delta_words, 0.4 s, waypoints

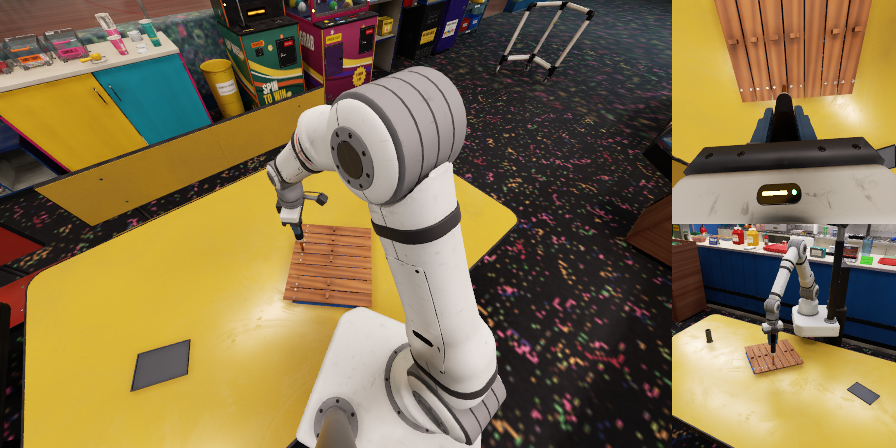R -122 589 406, 0 100 0, -8 0 -100, 29. Base. Head 22 55. Camera 785, 0 82 57, 100 0 0

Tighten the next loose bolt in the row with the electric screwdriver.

R up 14 near 6 tipaway 0 close 29 B500500500 E500500
